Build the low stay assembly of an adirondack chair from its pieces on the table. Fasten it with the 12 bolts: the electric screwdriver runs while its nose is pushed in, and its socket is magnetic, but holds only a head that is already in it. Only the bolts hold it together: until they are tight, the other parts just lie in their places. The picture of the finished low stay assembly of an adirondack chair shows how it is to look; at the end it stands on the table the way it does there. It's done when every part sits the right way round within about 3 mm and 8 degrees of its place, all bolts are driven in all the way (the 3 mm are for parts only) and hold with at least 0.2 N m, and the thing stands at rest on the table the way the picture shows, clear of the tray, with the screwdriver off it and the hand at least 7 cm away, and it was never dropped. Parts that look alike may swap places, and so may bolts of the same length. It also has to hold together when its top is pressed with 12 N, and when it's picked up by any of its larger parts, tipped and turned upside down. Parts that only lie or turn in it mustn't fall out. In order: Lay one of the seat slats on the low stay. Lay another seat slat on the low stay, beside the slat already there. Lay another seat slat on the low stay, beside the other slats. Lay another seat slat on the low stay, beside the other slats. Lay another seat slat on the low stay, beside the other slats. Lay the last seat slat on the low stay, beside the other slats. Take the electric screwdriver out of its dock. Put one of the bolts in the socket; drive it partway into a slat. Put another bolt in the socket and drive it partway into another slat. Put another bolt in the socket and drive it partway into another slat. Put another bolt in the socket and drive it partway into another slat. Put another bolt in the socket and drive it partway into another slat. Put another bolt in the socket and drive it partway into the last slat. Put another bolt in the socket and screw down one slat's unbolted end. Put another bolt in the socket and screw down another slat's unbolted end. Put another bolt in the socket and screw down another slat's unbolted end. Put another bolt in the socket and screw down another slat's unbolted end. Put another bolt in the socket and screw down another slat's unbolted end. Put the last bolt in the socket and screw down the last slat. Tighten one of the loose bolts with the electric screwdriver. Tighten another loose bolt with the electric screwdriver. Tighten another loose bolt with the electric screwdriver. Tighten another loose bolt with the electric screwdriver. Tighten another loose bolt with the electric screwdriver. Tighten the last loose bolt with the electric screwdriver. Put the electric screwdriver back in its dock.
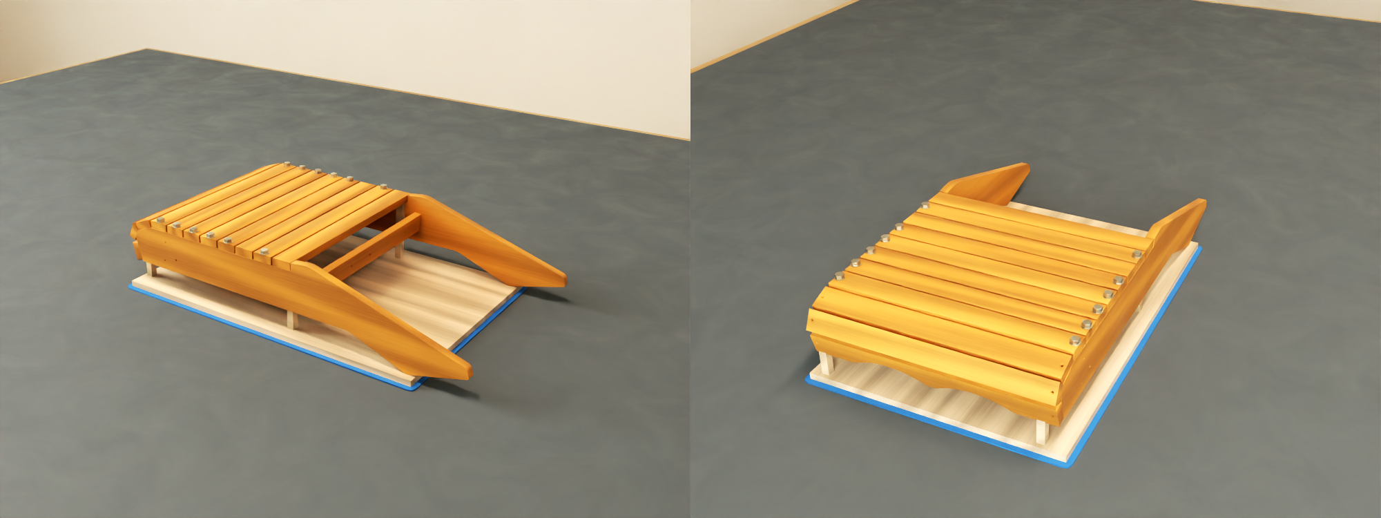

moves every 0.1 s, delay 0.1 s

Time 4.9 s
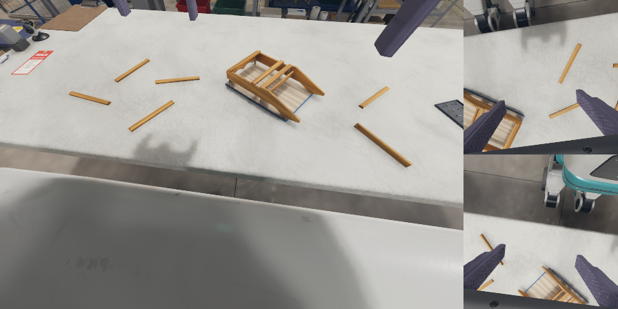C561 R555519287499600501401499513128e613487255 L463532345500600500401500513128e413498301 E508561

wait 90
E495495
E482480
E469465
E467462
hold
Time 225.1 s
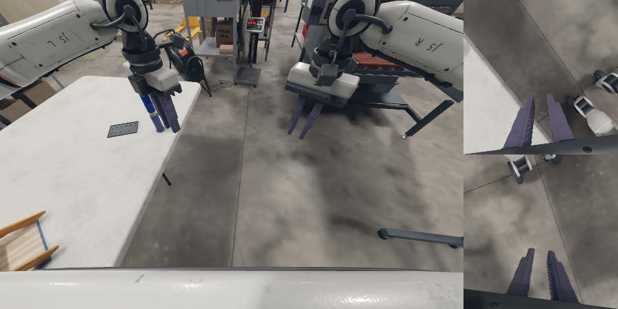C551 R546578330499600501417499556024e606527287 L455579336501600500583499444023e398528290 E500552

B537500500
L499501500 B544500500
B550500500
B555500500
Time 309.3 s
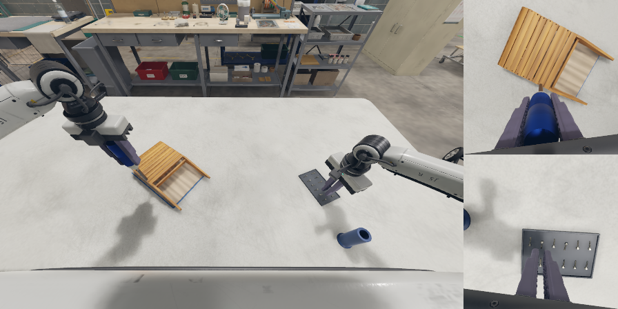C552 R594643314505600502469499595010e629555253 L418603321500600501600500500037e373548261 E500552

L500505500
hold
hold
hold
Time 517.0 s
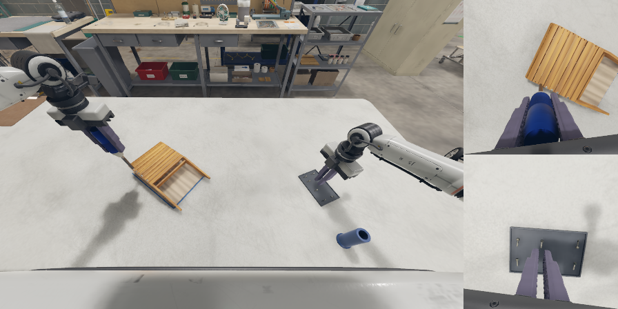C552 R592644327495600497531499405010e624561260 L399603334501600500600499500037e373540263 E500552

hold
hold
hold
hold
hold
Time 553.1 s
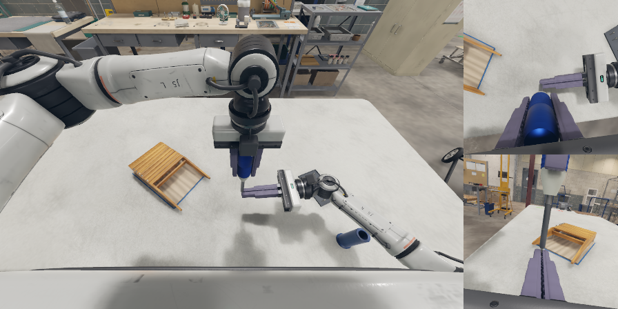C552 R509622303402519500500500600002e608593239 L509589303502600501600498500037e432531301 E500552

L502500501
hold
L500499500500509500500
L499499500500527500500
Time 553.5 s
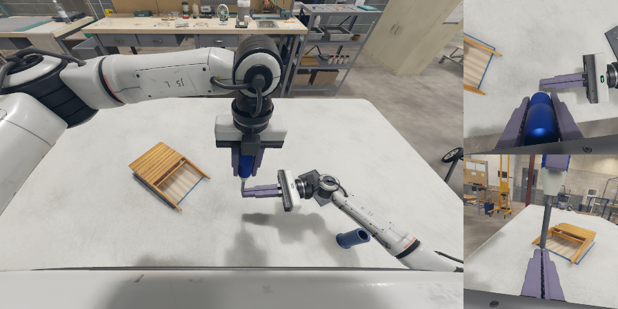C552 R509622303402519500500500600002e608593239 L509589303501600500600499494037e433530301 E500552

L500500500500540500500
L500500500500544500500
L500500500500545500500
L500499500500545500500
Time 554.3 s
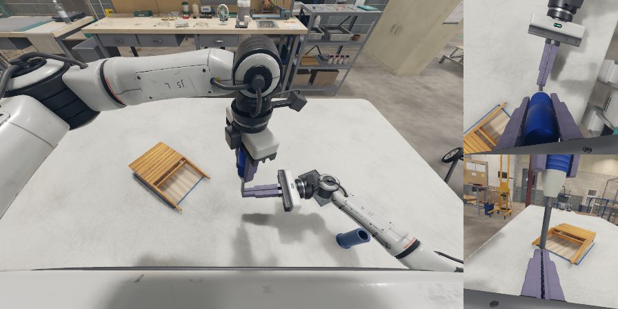C552 R509622303402519500500500600002e608593239 L508589302500600500540500408037e433531301 E500552

L500500500500490500500
L500500500500492500500
hold
hold
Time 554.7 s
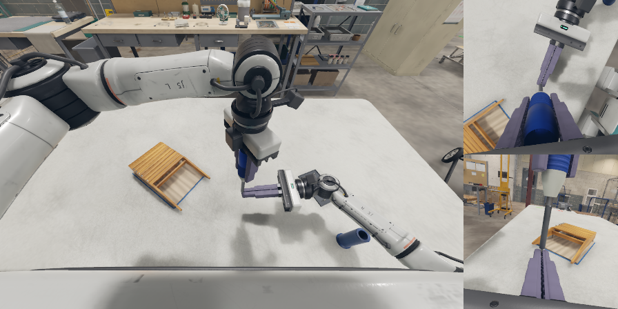C552 R509622303402519500500500600002e608593239 L509589302501600500550499413037e433532301 E500552

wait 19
R500500500500500500515
R500500500500500500508
hold
hold
hold
R500500499
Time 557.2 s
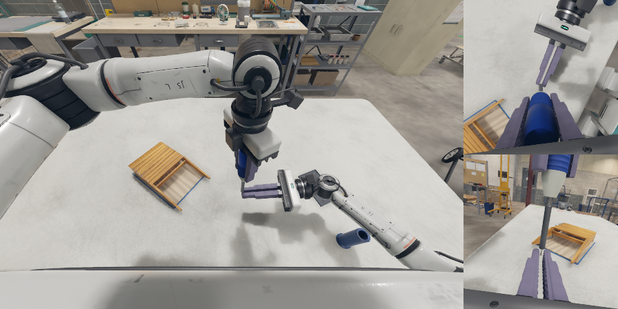C552 R509622303402519500500500600010e608593239 L509590302500600500550499414037e433532301 E500552

hold
L500497500
L500496500
L500493500
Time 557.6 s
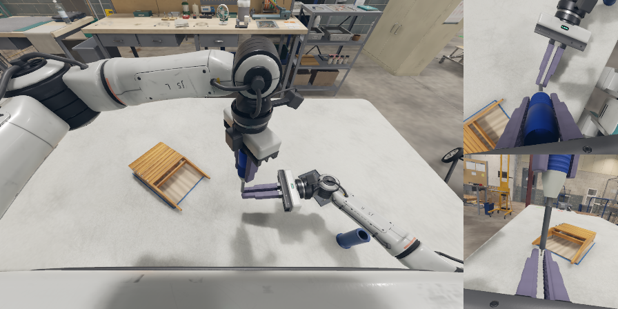C552 R509622303402519500500500600010e608593239 L509589302501600500550499414037e433531301 E500552

L500490500
R500500500 L500489500
L500490500
L500494500
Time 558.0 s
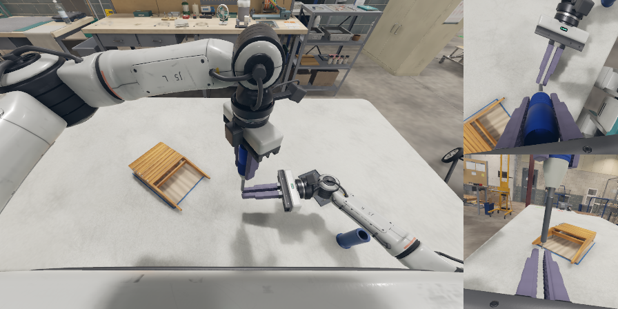C552 R509622303402519500500500600010e608593239 L508586302500600500550499414037e433530301 E500552

hold
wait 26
L500498500
R503499500 L499494500
R507499500 L497490501500499500500
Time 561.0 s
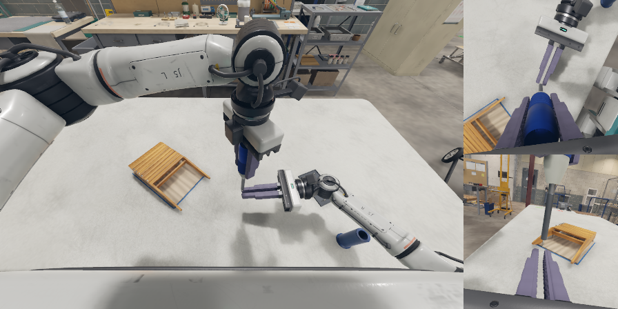C552 R509622303402519500500500600010e608593239 L508585302501600500550499414037e434529301 E500552

R520498501495501498500 L484494505500495500500
R533499503489503495500 L468500509500491500500
R532501505481505491500 L460503511500490500500
R526504507474507489500 L460503511500490500500
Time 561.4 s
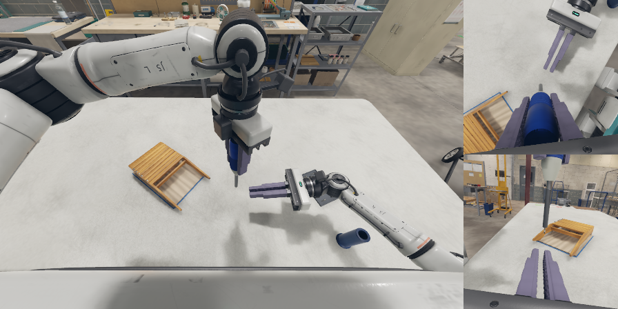C552 R517622304403523501502508600010e613589238 L501583304501600500556499417037e426529300 E500552

R523507509472508487500 L461503511500490500500
R523507509472510487500 L460504511500489501500
R523506509473512487500 L460504511499489501500
R523506510473513487500 L460503511499490500500
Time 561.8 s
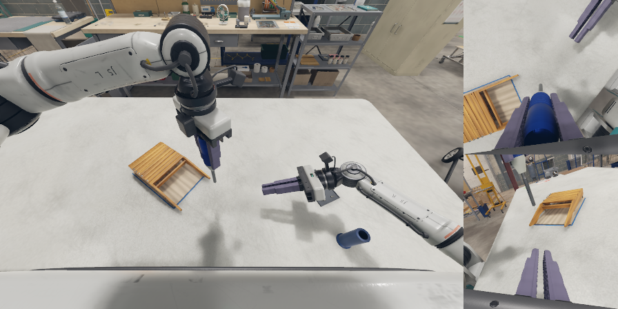C552 R528624307409541499520545587010e620579242 L483585310501600500569499428037e410531296 E500552

R523507510473514487500 L460503511500490500500
R523507509474515486500 L460503511500489501500
R524507509476517486500 L461503511500489501500e473499482
R525507509477518486500 L461503511500490501500
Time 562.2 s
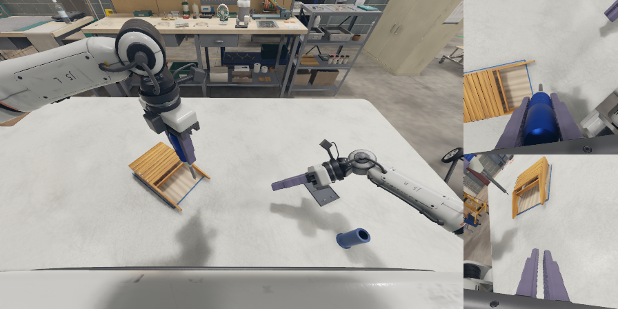C552 R539627312419558498547568556010e624571247 L466587315501600499580499440037e396533288 E500552

R524506508477519486500 L460503511500490500500
R523506509478520486500 L460503511500489500500
R524506510479521486500 L460503511501489501500
R525506509480522486500 L461503511500490501500
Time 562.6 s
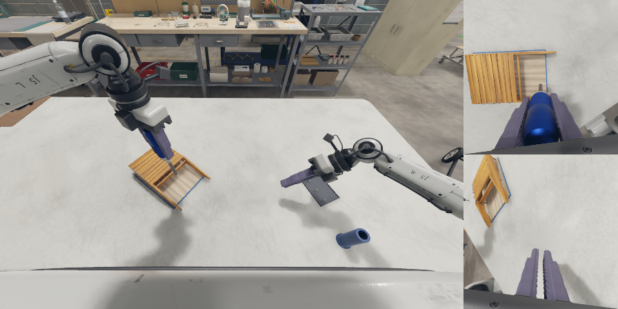C552 R549630316432573496572568514010e626566251 L448589320501600499589499454037e385534279 E500552

R524505509482523486500 L461503511500490500500
R524505509483524486500 L461503511500489500500
R524505509484525486500 L460503511500489501500
R524506509485526485500 L460503512500490501500
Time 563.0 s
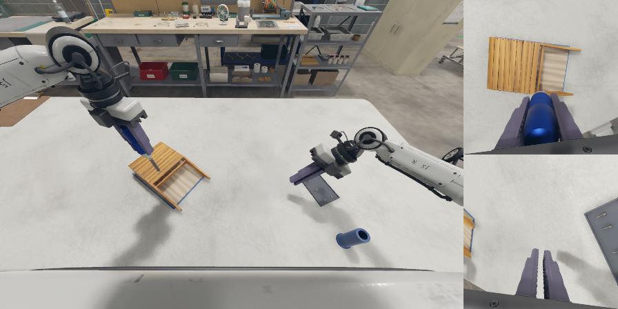C552 R561633321449586495581545464010e625562256 L428592325501600499596499471037e377535269 E500552

R525505509486526485500 L460504512501490500500
R525504508488526485500 L460504511501489500500
R525505508489527485500 L460503511500489501500
R525506509491527485500 L461502511500490501500
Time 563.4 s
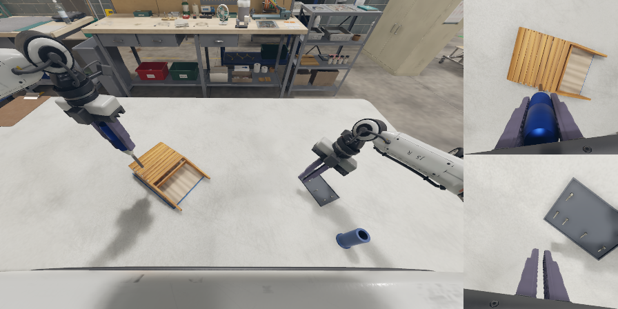C552 R571635325465594493569521431010e624561260 L412594330501600500599499485037e374535265 E500552

R520510508493523488500 L467503509500491501500
R515515505496517491500 L474503507501493500500e498497496
R509516502498509494500 L484505505501496500500
R503514500499503498500 L493506502500498501500
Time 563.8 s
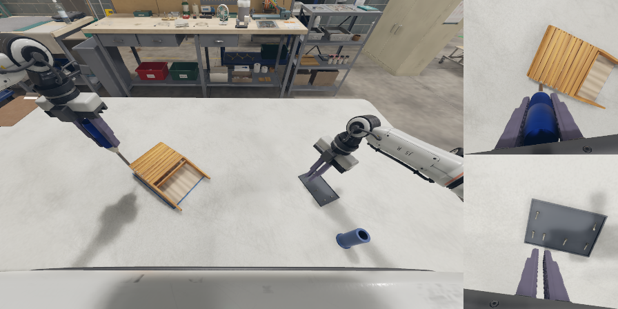C552 R580639328481598492543501410010e621561263 L397596334501600500600499498037e373535263 E500552

R500510500 L498506500500499501500
R499506500 L500502501
L501500500
hold
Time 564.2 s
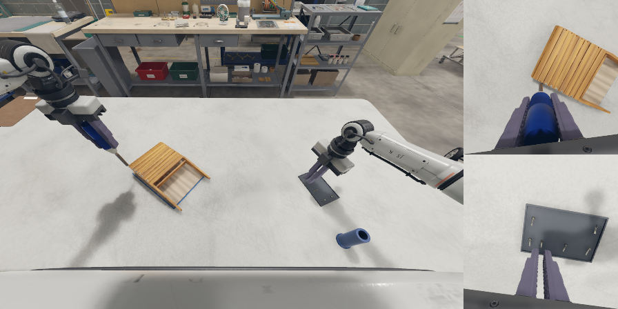C552 R581644328482598492540500408010e620563264 L395598335500600500600500501037e372536263 E500552

hold
R501500500
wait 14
L500499501
L499501503
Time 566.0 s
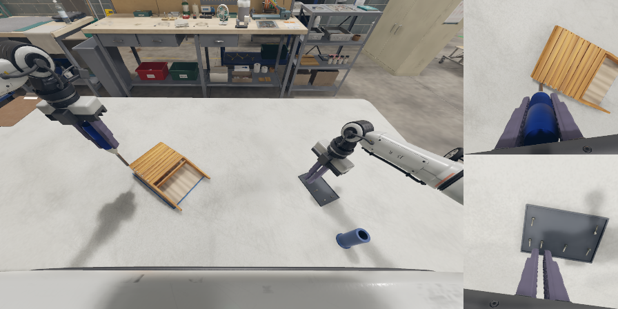C552 R581644328482598492540500408010e620563264 L396599335500600500600500501037e373536263 E500552

L499502504
L500503503
L501504502
L500504501
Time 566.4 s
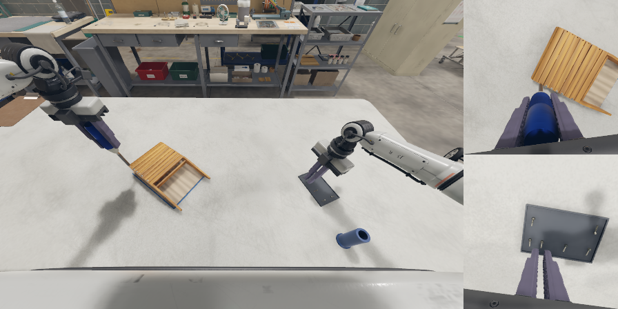C552 R581644328482598492540500408010e620563264 L395600336500600500600500501037e373536264 E500552

L500502500
L500501500
L500501500
L500501500
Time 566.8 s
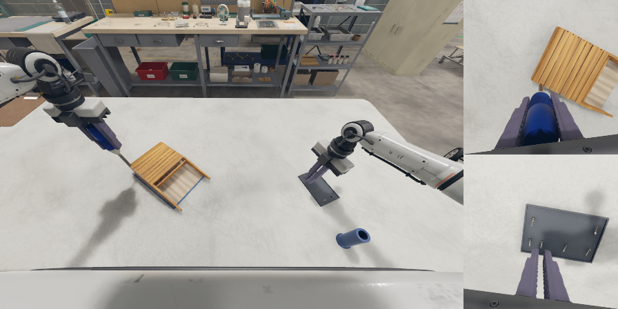C552 R581644328482598492540500408010e620563264 L395602337500600500600500501037e373537264 E500552

L500501500
L500501500
hold
hold
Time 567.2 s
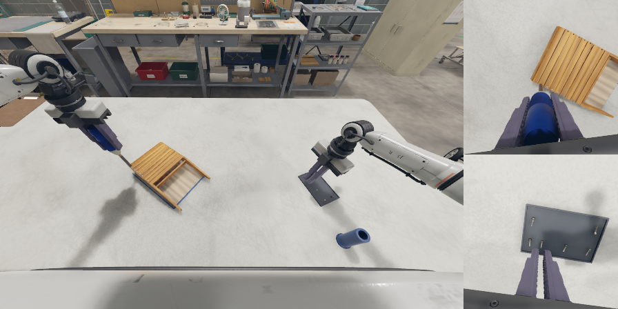C552 R581644328482598492540500408010e620563264 L395603337501600500600499501037e373537264 E500552

hold
hold
hold
Le501512500
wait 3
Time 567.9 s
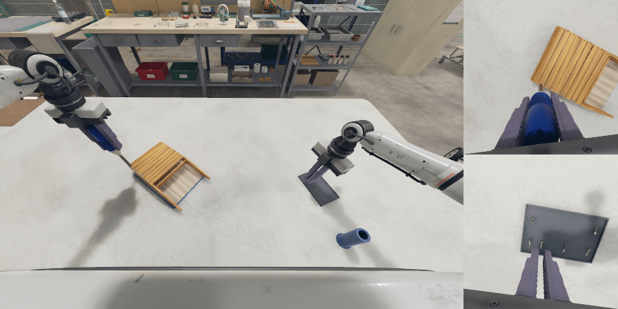C552 R581644328482598492540500408010e620563264 L395603336501600500600499501037e374540264 E500552

hold
hold
hold
hold
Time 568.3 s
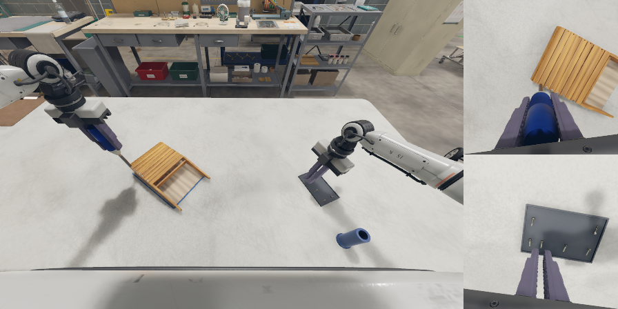C552 R581644328482598492540500408010e620563264 L395603337500600500600500501037e374540264 E500552

hold
L500499500
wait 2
L500500500
L500501500
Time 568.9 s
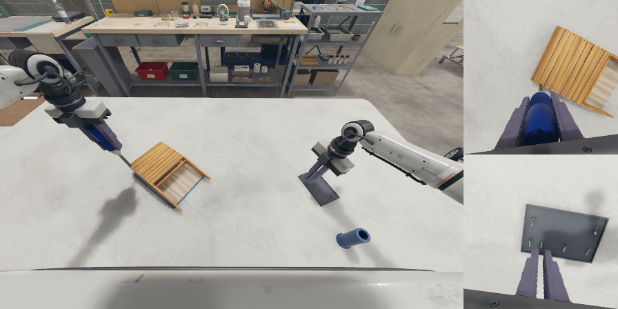C552 R581644328482598492540500408010e620563264 L395603337501600500600499501037e374540264 E500552

L500501500
L500500500
hold
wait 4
Le501507500
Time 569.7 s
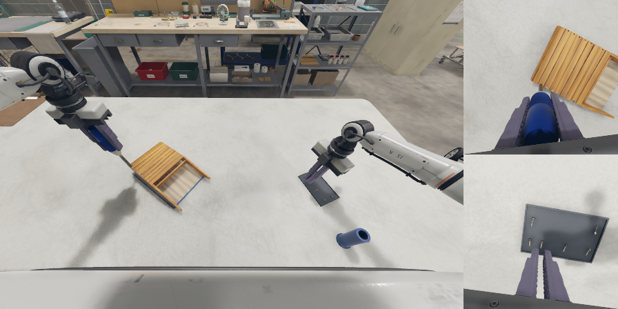C552 R581644328482598492540500408010e620563264 L395604337501600500600499501037e374540264 E500552

hold
hold
L500500500
hold
hold
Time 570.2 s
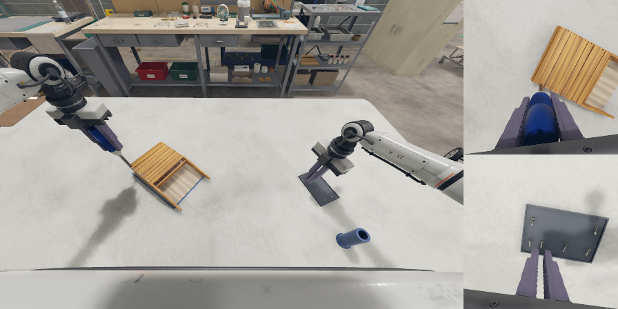C552 R581644328482598492540500408010e620563264 L395604337500600500600500501037e374542264 E500552

hold
hold
hold
hold
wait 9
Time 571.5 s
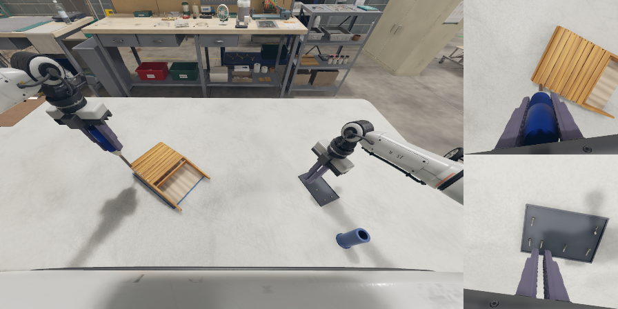C552 R581644328482598492540500408010e620563264 L395604337500600500600500501037e374542264 E500552

hold
hold
L500499500
hold
L500500500
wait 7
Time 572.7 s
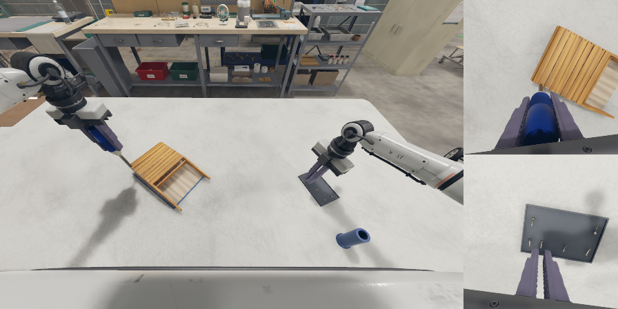C552 R581644328482598492540500408010e620563264 L395604337500600500600500501037e374542264 E500552

hold
hold
hold
hold
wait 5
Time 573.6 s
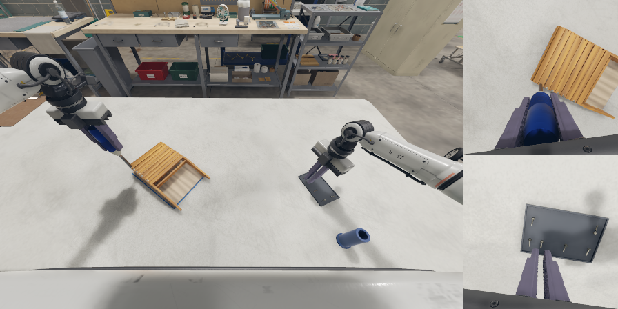C552 R581644328482598492540500408010e620563264 L395604337500600500600500501037e374542264 E500552

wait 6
L501500500
L503500498
L504500497
hold
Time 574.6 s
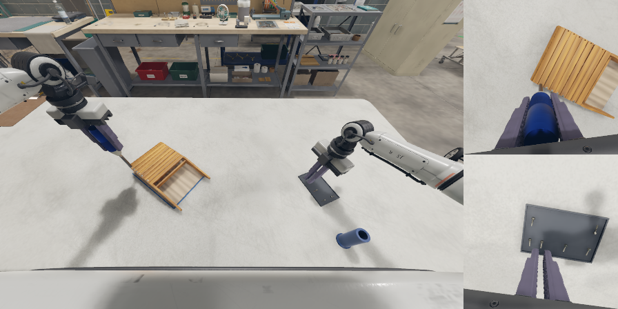C552 R581644328482598492540500408010e620563264 L396604336500600500600500501037e374542264 E500552

L500499500
L497499501
L496500501
L497500501
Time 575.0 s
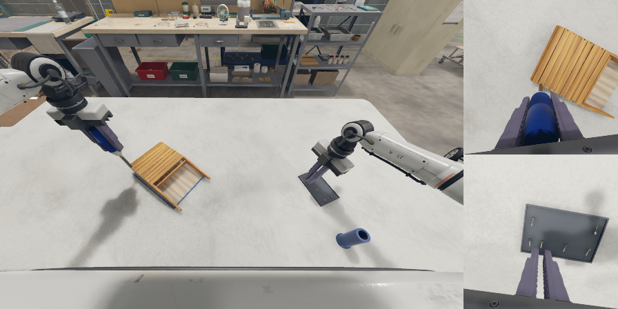C552 R581644328482598492540500408010e620563264 L395604336501600500600499500037e374542264 E500552

L499500500
L503500501
L504500502
L503500502
